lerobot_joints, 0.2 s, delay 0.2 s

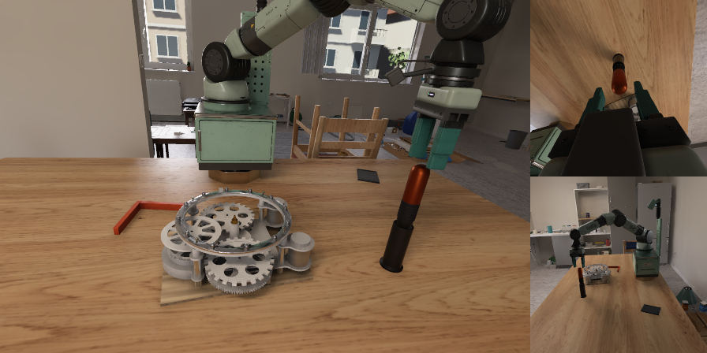R joints -48 55 -29 61 26 69 -60, 517 321 1014, 0 0 -100, 99 -17 0, 54. Camera 930 -52 1158, -90 16 -40, 15 99 6
{"j1.pos": -48.0, "j2.pos": 55.4, "j3.pos": -29.3, "j4.pos": 61.3, "j5.pos": 25.5, "j6.pos": 69.1, "j7.pos": -59.8, "grip.pos": 58}

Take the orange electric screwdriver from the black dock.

{"j1.pos": -47.5, "j2.pos": 58.1, "j3.pos": -27.6, "j4.pos": 64.3, "j5.pos": 26.1, "j6.pos": 63.4, "j7.pos": -60.8, "grip.pos": 58}
